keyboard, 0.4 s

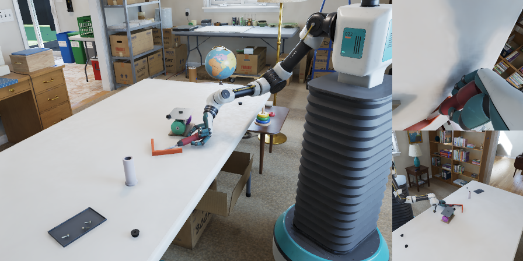R -48 645 1282, -87 27 -42, 49 59 -64, 23, tips 15 31 123, 24 67 125, 7 70 125, -10 43 56, -22 42 51. Base. Camera 682, -2 43 90, 100 4 0

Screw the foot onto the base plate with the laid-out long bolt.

> a2 x15
